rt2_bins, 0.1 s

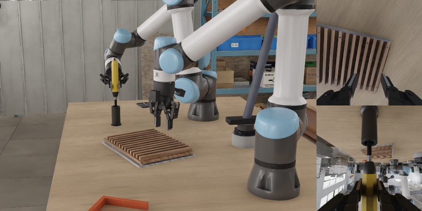R 476 -372 183, 0 94 -35, -100 0 -1, 29. L 331 78 124, 2 2 -100, -56 83 0, 53. Camera 569 1569 539, -14 -96 -23, -99 15 0

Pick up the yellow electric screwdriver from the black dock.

0 125 132 139 128 128 128 254 129 115 140 128 128 143 97
